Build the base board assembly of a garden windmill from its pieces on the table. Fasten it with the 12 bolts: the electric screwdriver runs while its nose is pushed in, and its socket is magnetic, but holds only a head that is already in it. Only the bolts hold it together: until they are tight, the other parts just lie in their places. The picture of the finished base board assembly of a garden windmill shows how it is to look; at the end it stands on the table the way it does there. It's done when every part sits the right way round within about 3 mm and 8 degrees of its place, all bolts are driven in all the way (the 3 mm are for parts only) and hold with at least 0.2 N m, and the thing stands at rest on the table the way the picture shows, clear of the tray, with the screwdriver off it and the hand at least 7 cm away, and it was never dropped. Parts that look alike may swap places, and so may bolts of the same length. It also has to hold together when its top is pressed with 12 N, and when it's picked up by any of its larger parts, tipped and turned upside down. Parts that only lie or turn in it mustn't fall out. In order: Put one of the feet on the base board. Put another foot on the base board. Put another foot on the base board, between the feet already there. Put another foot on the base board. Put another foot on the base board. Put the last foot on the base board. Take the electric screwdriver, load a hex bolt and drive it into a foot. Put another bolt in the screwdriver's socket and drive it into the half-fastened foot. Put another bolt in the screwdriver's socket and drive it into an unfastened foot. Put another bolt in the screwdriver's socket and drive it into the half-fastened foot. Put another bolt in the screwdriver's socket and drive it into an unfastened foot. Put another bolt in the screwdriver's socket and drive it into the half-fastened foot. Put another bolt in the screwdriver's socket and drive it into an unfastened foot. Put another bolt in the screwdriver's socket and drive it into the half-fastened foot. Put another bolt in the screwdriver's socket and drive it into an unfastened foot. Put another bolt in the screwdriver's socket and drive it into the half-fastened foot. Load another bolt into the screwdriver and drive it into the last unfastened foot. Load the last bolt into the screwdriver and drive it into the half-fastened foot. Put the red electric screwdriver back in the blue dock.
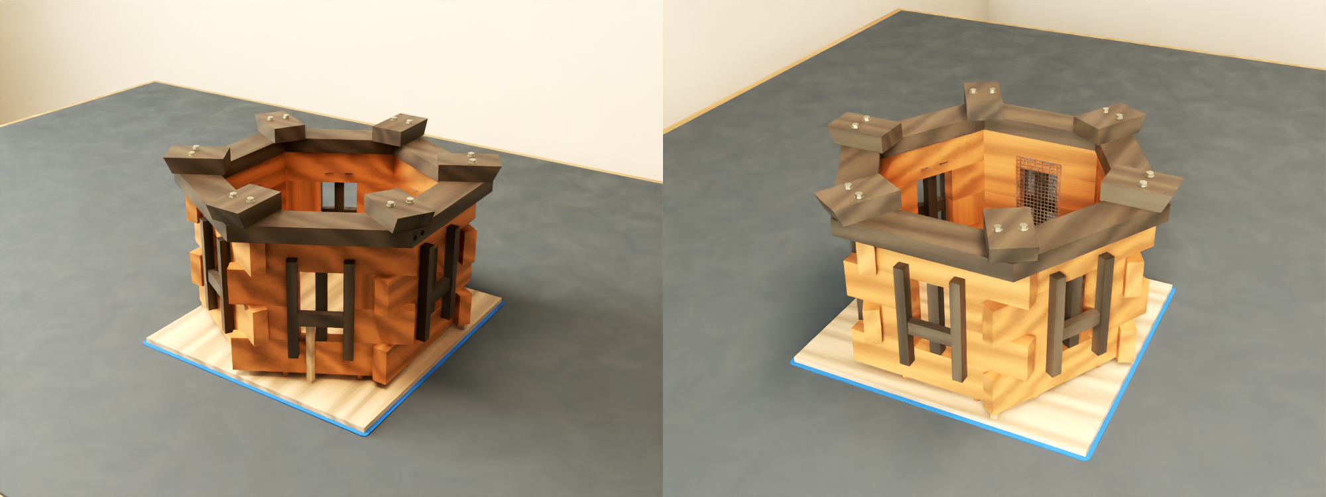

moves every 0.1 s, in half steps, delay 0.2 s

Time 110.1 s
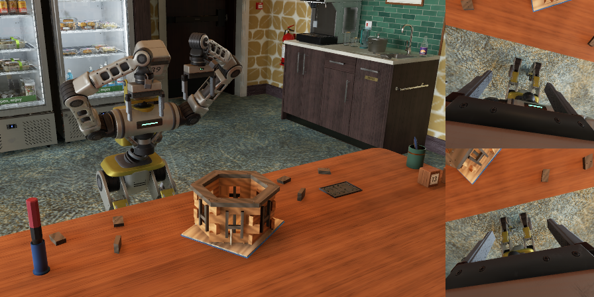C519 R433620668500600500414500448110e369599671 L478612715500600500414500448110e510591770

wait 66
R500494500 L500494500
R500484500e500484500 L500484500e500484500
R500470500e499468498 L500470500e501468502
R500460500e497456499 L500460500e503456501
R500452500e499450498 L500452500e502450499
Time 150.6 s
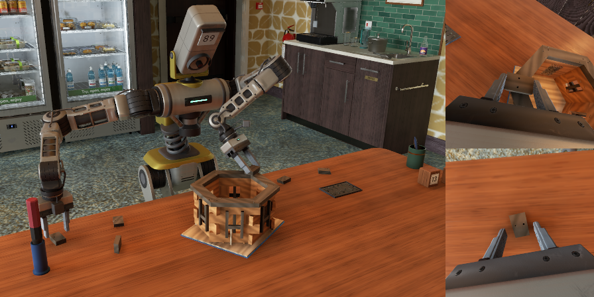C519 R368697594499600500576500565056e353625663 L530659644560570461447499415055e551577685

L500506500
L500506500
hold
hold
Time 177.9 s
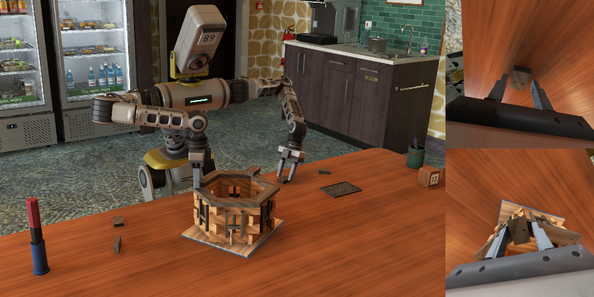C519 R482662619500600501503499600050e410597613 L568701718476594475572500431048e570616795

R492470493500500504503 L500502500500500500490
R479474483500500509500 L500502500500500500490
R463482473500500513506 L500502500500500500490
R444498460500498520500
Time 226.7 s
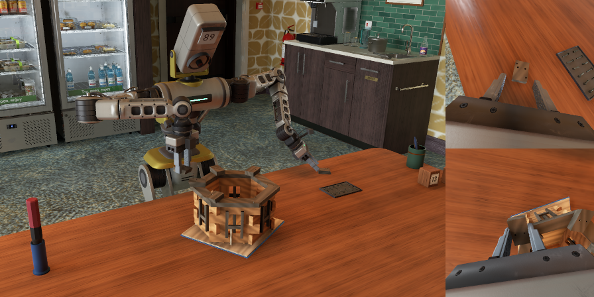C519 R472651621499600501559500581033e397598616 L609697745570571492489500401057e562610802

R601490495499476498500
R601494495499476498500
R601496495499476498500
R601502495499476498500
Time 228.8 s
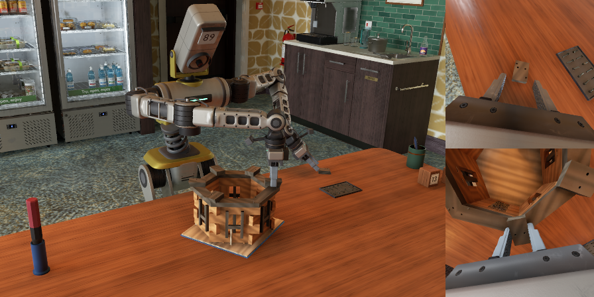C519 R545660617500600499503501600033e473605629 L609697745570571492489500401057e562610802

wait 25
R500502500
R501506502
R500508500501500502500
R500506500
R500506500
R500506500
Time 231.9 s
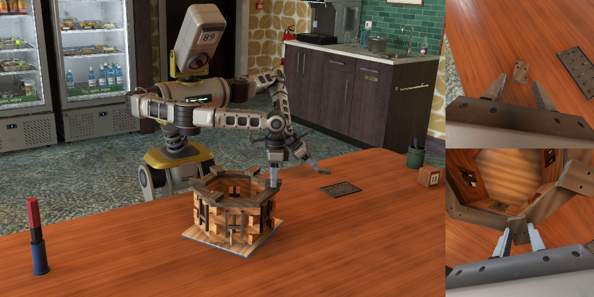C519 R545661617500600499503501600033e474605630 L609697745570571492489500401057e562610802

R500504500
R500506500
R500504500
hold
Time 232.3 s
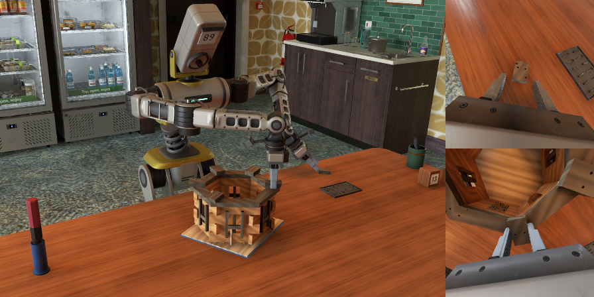C519 R545662617500600500503500600033e474606630 L609697745570571492489500401057e562610802

L502500499
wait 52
L502502499500500500503
L508506498500500500503
L513512499500500500491e521496484
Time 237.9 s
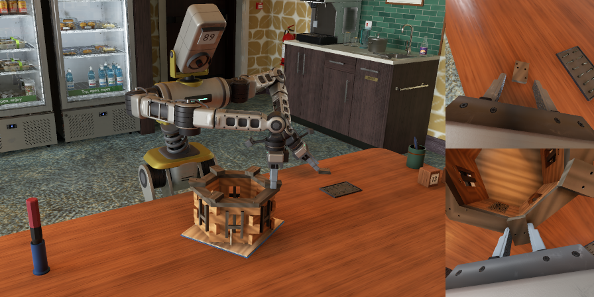C519 R545662617500600500503500600033e474606630 L609697745570571492489500401060e562610802

L516516497
L516516497501500502497
L513512499e517498485
L506506499
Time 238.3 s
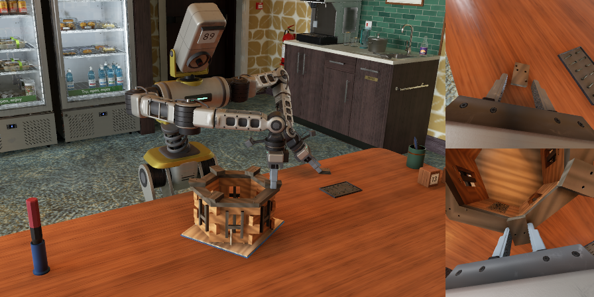C519 R545662617500600500503500600033e474606630 L612700745570571492489500401048e566610800

hold
hold
L500500500500500500460
L500500500500500500460
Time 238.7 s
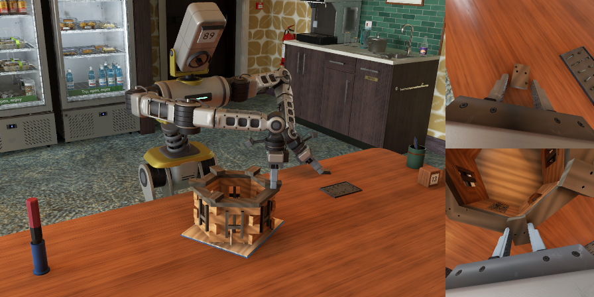C519 R545662617500600500503500600033e474605630 L613701745570571492489500401048e568609798

L502500499500500500490
L502500499500500500490
L500500500500500500490
hold
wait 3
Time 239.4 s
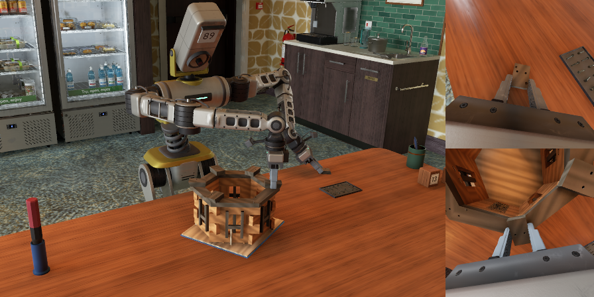C519 R545662617500600500503500600033e474605630 L613701745570571492489500401033e568609798

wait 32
R500504500500500500517
R500502500 L500494500
L500486500e495490504
L496472495497498503500
R500498500 L491462489494498507500e481478515
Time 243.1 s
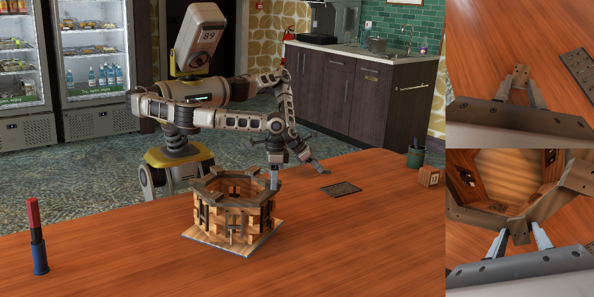C519 R545663617500600500503500600050e474606630 L613700745570571493489500401033e568609798

R500492500e500500500 L478454477490498516500
R500484500 L465446463482498524500
R496476502501500497500 L455444450477498532500
R496464506504498494504 L447442441475496538500
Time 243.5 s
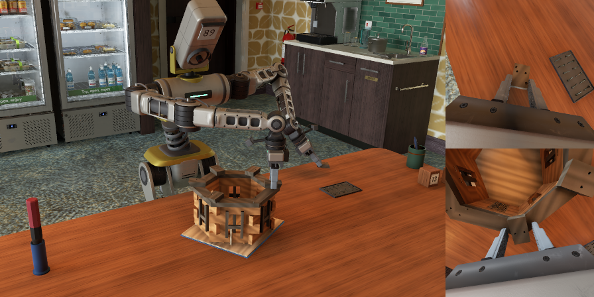C519 R545661617500600500503500600050e474605630 L610691741563576489491493401033e564604801

R490456516509494487500 L441442434475494542500
R480454529514488478500 L436446433474494545500e490490502
R470456540518484467500e408496443 L434446433477494546500
R461458549523480459500 L434446433480492549500
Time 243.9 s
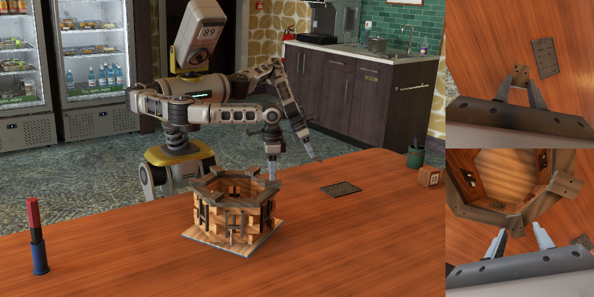C519 R543653620507600504499496600054e469602626 L598678728540589476500473404033e559598804

R455460556525480453500 L433444432480492549500
R452466559524480452504 L433448430483492550500
R453466561523480450500 L433448430486492551500
R451468562522480448500 L433448432488492552500
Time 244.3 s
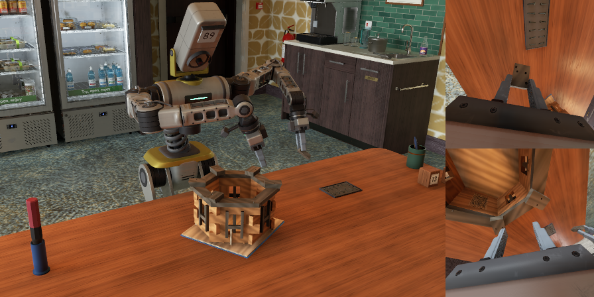C519 R534644631536590523481483597054e446604614 L583666713509593463517462409033e561600803

R452472564520482447500 L432448432490494551500
R457472564518484448500 L432450432490494551500
R465476562515486451500 L432450432493494552500
R474480558513490457503 L432450432497496552500
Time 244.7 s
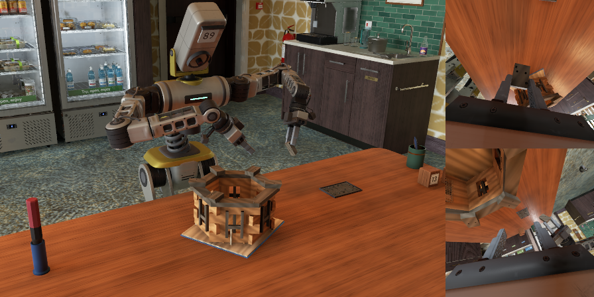C519 R524637645563566541461482590058e422616610 L568654698476586455536465414033e570603795

R486488546511492466500 L430450433499496551500
R498496534508494479495 L430450433499498551500
R506502522504496489500 L429452436502500552500
R508504512 L431454435504500551500
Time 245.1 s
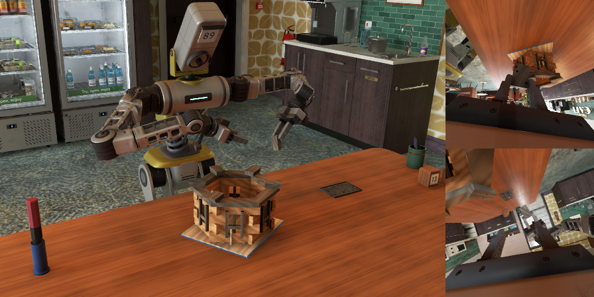C519 R519633656576541550450488586061e409627614 L552643683446570453550482415033e581607783

R504504505 L432460439503500545500
L437468445502500539500e523512435
R500500500 L449480455503502530500
L461490467502502519500
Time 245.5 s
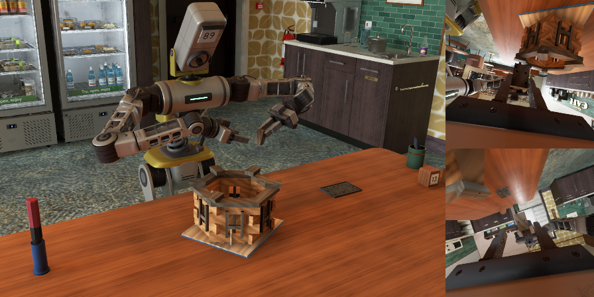C519 R520634659576538552448488585056e409629614 L537633669424547455552503415033e589611767

L474498481501500511500
L485502491
hold
hold
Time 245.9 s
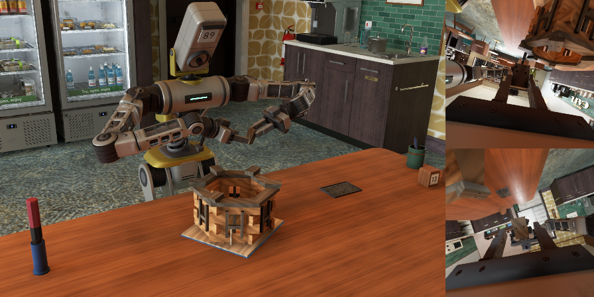C519 R520634659576538552448488585056e410629614 L529631663418538456551511415033e591613757

L500500500
hold
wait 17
R500500500500500500503
R505502502
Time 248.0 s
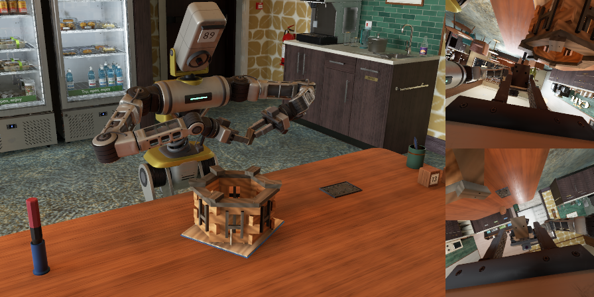C519 R520634659576538552448488585056e410629614 L528632663418538456551511415033e591614757

R510506507500500500494
R516508510
R521510512500502500497
R519510513
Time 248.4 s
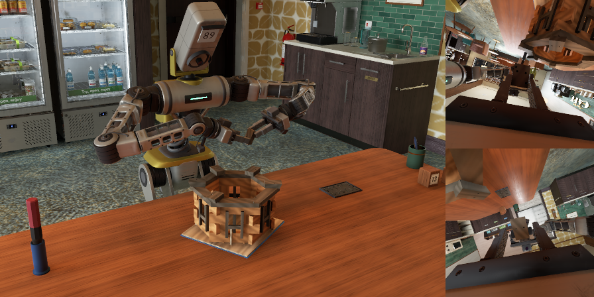C519 R522635660576538552448488585053e411629614 L528632663418538456551511415033e591614757

R517508512
R513508509
R510506507
hold
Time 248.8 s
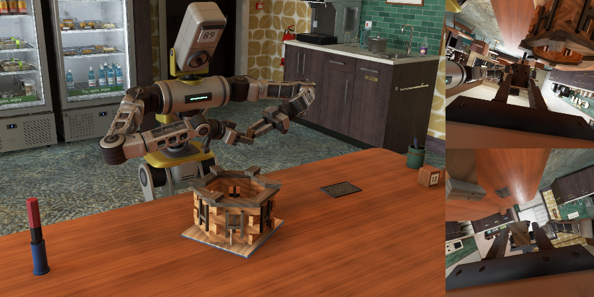C519 R526637662577538551449488585050e415630614 L528632663418538456551511415033e591614757

R501500502500500500503
R500500500500500500460
R500500500500500500460
R500500500500500500467
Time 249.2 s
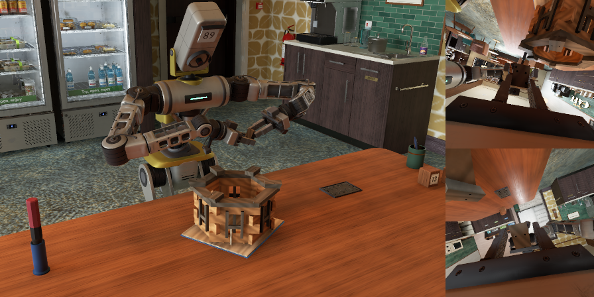C519 R527637663577538551449488585048e417631614 L528632663418538456551511415033e591614757

hold
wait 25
L500500500500500500517
hold
hold
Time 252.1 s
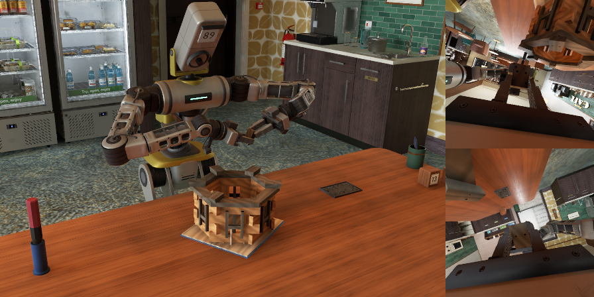C519 R527637663577538551449488585033e417631614 L528632663418538456551511415033e591614757

hold
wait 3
R495502498 L503498503
R490504493 L510496507500500500503
R485508487496498500500 L523494512499500498500
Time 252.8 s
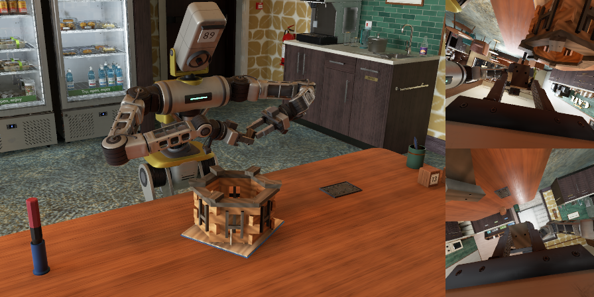C519 R527637663577538551449488585033e417631614 L528632663418538456551511415050e591614757

R481512478489494501500 L534496517497502495493
R481516463480490500500 L548506524495506485500
R486516449470488503500 L563518528491512476491
R492516440460484505500 L574534532486516465500
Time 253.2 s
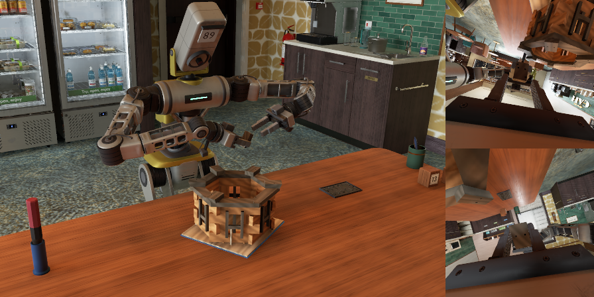C519 R523639659575542551447493584033e413631614 L534631666419540457550508414045e590613760

R498516433454478506500 L582548535484520457493
R503514430452474506500 L584554534485526454500
R506512431453472508500e536462488 L584556534485528454494
R508510430453470508500 L582558535485530454500
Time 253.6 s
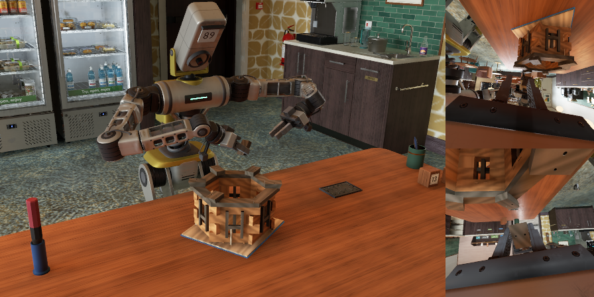C519 R521643645567559546435516574033e414627613 L551639673428557462537486408032e589611766

R510508430456470509500 L582562535488532455493
R510508430458468510500 L580564531491534456500
R510508430459464512500 L580566530493536455495
R512508431462462513500 L580566530493538457500
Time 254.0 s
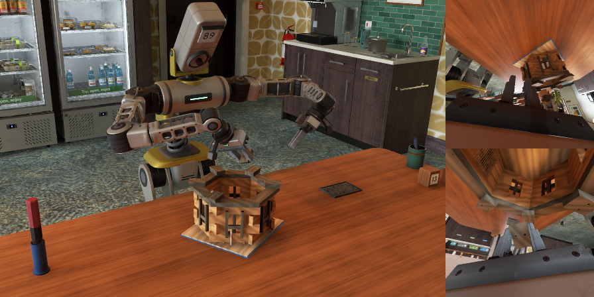C519 R523645629552577536419532548033e423619611 L570652681443576470506468405019e588612768

R512508431462462513500 L580566531497540460497
R513510432465462514500 L580568531500540461500
R513510432467460515500 L578570530501542460500e503500492
R513512432469458519500 L575572529503544463500
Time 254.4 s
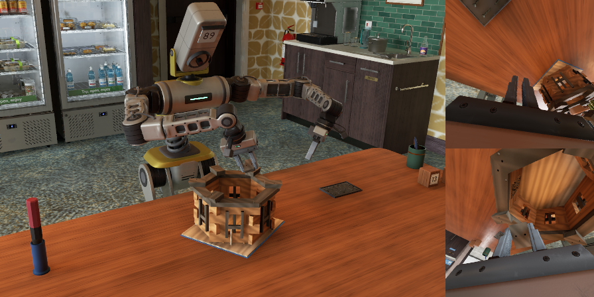C519 R525647614534591525406532512033e435613611 L588667688462591481468468411011e588613767

R512514431470458520500 L574572528506544464500
R511518433474458521500 L570574527507542466500
R511522438478460519500 L564568525508538470500
R508528450481466515500 L549560521509530476500
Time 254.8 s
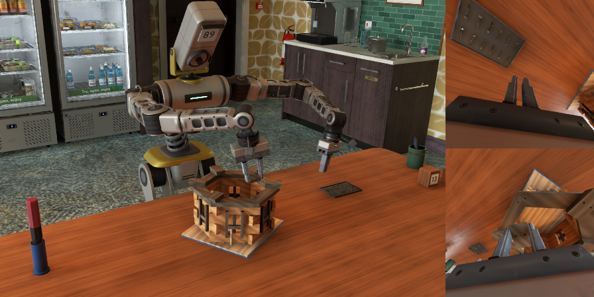C519 R528650599514598512404517476033e450606615 L605683694484598493434484427011e589614765

R505532463484474514500 L533548514505522482500
R503532477491486509500 L517532508502514490500
R502530490497494503500 L508518503
R500524496498496501500 L502508499501500497500
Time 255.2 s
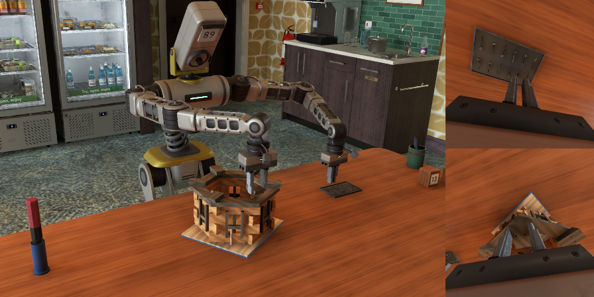C519 R529656589501600501412501453033e465605623 L614695698499600500418499442011e590617762

R499514498
R500506500 L499500498500500500500
L500500500
hold
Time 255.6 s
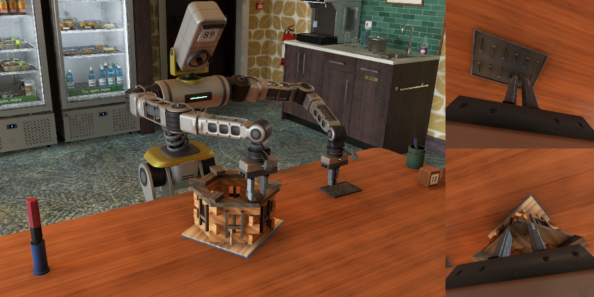C519 R529660588500600500413500451033e467607624 L615697698500600500418500443011e590618761

hold
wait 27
R500504500
R500508500500502500500
R500510500
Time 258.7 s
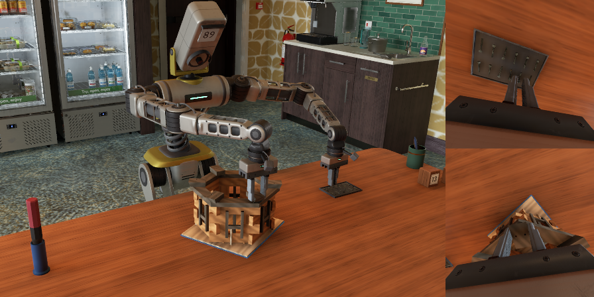C519 R529660588500600500413500451033e467607624 L615697698500600500418500443011e590618761

R500508500
R500506500
hold
R500504500
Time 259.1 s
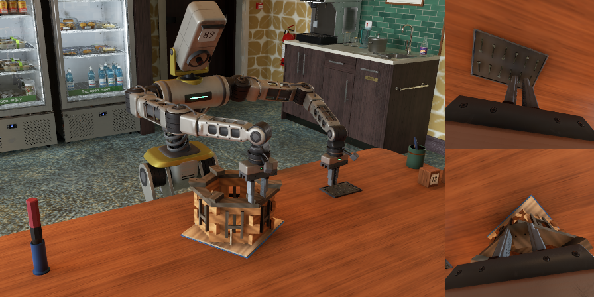C519 R529662588500600500412500452033e467608624 L615697698500600500418500443011e590618761

hold
hold
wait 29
R500504500500500500517
R500502500
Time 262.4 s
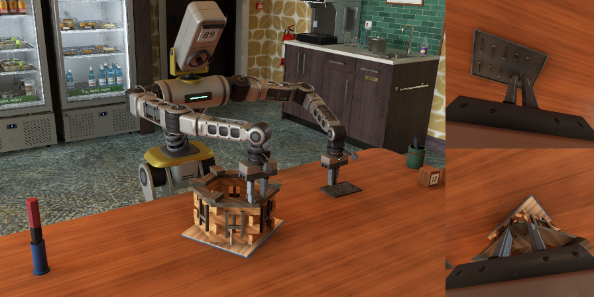C519 R529662588500600500412500452033e467608624 L615697698500600500418500443011e590618761

hold
hold
R501496502
R500492500
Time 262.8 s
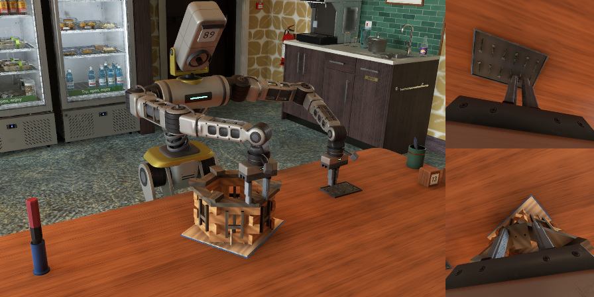C519 R529662588500600500412500452050e467608624 L615697698500600500418500443011e590618761

R499484498
R496474500
R488466499500504500500
R471464494498510501500
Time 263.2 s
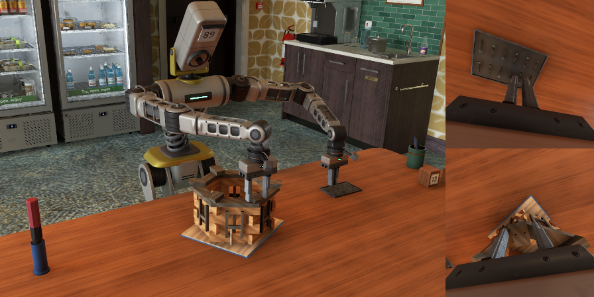C519 R529660588500600500412500452050e467607624 L615697698500600500418500443011e590618761

R449466490499516503500
R425474486499522503500
R411482484497526503505
R403490481496528506500
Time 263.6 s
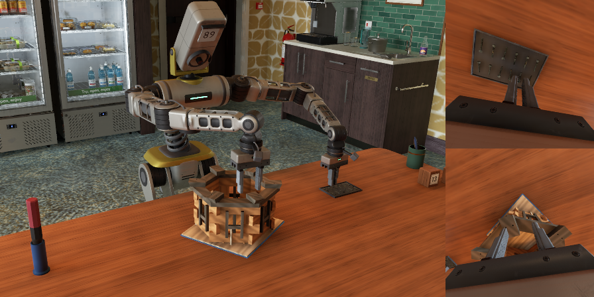C519 R521652586499600499408499461050e459604619 L615697698500600500418500443011e590618761

R401492481496530506500
R399496482497530503497
R399498480497530503500
R399500480495530504500
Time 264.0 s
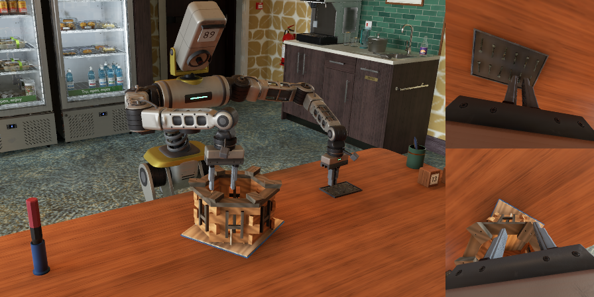C519 R499650583495600496402495482054e438602612 L615697698500600500418500443011e590618761

R399500482495530504500
R399502482495530504500
R399502480495530504500
R400504480495530504505
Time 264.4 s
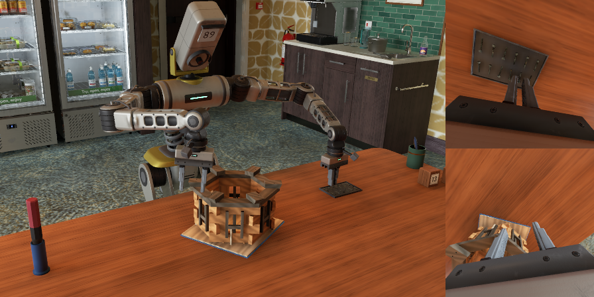C519 R476650579492599494400492505052e418603610 L615697698500600500418500443011e590618761

R401506481494530505503
R401506481493530503500
R400506480495528503500
R399506480495528503500
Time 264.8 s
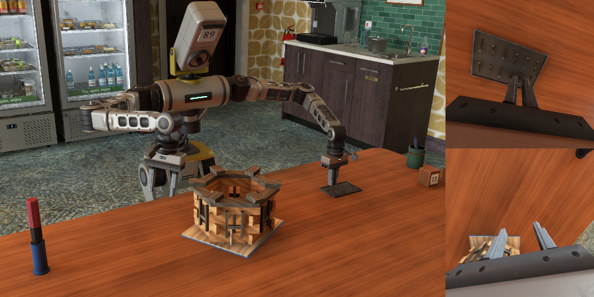C519 R454651575487599492405490529055e401604614 L615697698500600500418500443011e590618761

R399508480493530503500
R400508480493530503500
R400506480492530502500
R401506481490528502500
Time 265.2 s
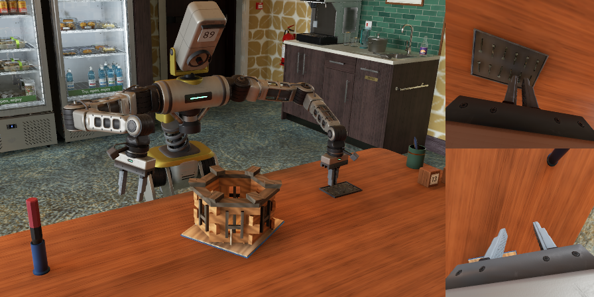C519 R432652570484598490414491550055e386605620 L615697698500600500418500443011e590618761

R400508480490528502500
R401510477492530502500
R401512477492530502500
R401512477490528502500
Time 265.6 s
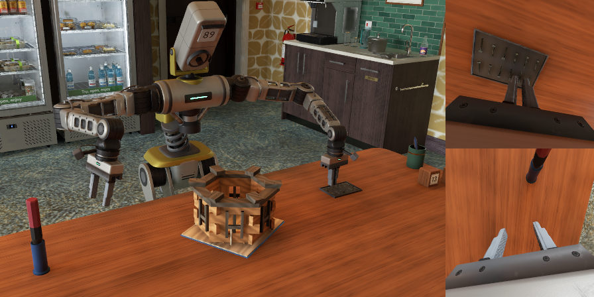C519 R409654566480597487427494568055e376607627 L615697698500600500418500443011e590618761

R405512475490526502500
R416512475492522502500
R430514477494516501500
R450514481
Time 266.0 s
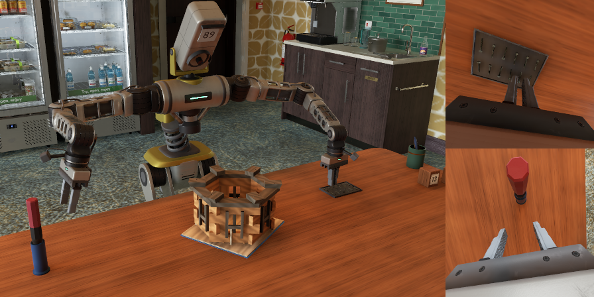C519 R388657561476596486443498582055e370608633 L615697698500600500418500443011e590618761

R467512485498504501500
R480508489
R489506494
hold
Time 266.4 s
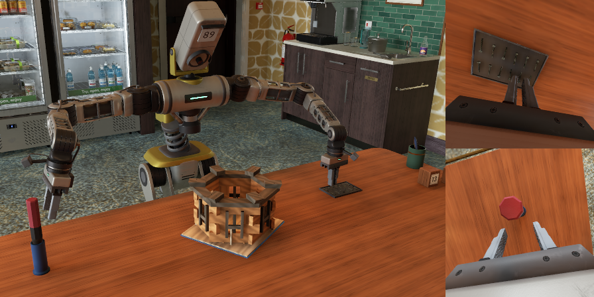C519 R378659557475596485449500586055e369608634 L615697698500600500418500443011e590618761

hold
hold
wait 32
R497502497 L500504500
R490504493500502500500 L499512498500502500500
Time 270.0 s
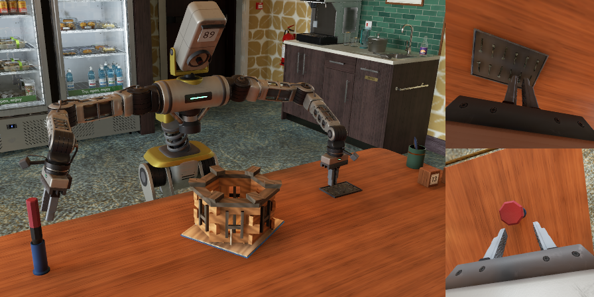C519 R377660557475596485448500586055e369608633 L615697698500600500418500443011e590618761

R482506490500504500496 L499518498500504500500
R474510486500504500500 L499518498500504500500
R470512483500504500495 L500516500500504500500
R475510483500504500500 L500512500
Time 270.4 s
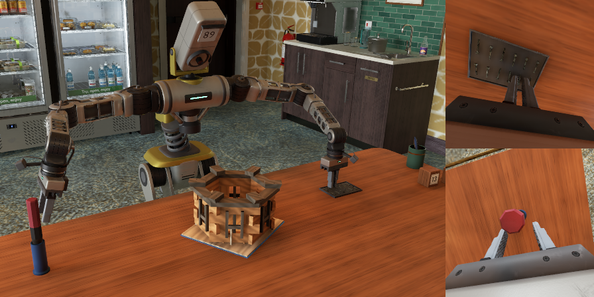C519 R374661555475596486450500587051e370609633 L615700698500600500417500445011e590619761

R479508488 L500510500
R485506491498502501500 L500510500
R491504495 L500508500
R497500499500500500500
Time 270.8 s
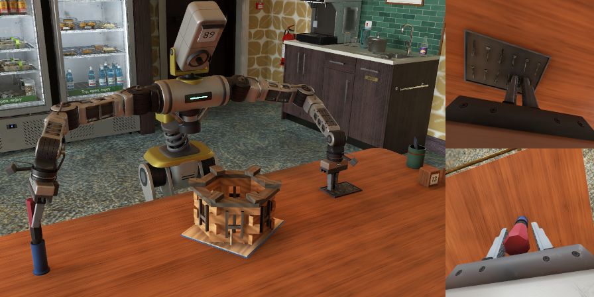C519 R368663552474596486452500588048e372609631 L615703698500600500416500446011e590620760

R500500500500500500503
R502498499500500500503
R500500500500500500495
hold
